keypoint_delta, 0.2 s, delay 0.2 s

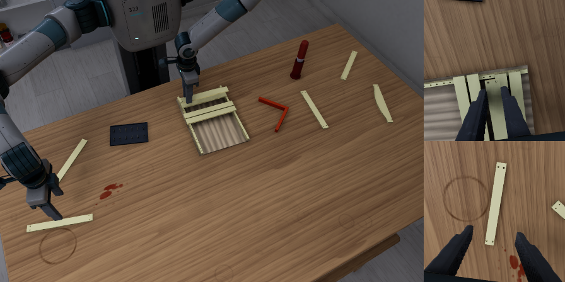R -455 1004 448, 1 100 0, -21 0 98, 72. L -76 1043 928, -2 100 -1, -35 0 94, 23. Base. Camera 1133, 2 82 57, 100 -2 0

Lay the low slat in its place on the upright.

R500500500 L507535489502500495499499503 B500500500
